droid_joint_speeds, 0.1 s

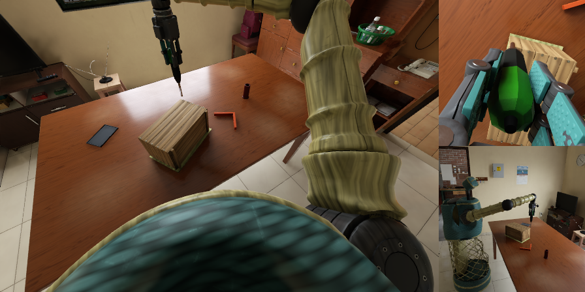R joints 114 22 74 77 -67 -89 100, 848 -27 357, 0 1 -100, -74 -67 0, 31. Torso joints 596. Base. Head -17 54. Camera 121 -21 675, 56 -17 -81, -28 -96 0

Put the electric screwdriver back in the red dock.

[0.00, 0.00, 0.00, 0.00, 0.00, 0.00, 0.00, 0.81, 0.000, 0.000, 0.000, 0.00, 0.00, 0.00]
